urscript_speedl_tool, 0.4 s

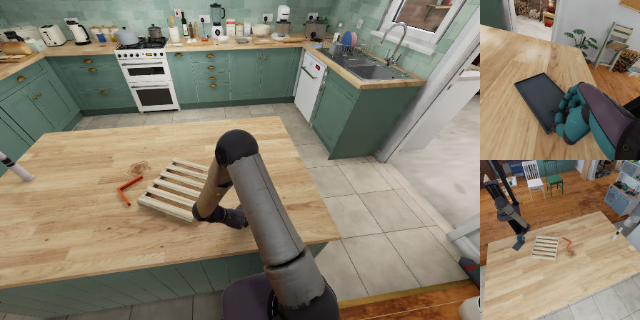R -3 797 420, 10 93 36, 98 -3 -18, 2, tips 18 34 107, 18 59 108, 6 43 74, -10 40 66, -22 39 59. Base. Camera 808, 0 71 71, 100 0 0

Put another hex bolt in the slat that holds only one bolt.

speedl(in_tool([0.015, 0.001, 0.009, -0.01, 0.00, 0.01]), a=5)
rq_move(252)
set_thumb([0.000, 0.000, 0.000])
set_index([0.000, 0.000, 0.000])
set_middle([0.000, 0.000, 0.000])
set_ring([0.000, 0.000, 0.000])
set_little([0.000, 0.000, 0.000])
set_base([0.000, 0.000, 0.000])
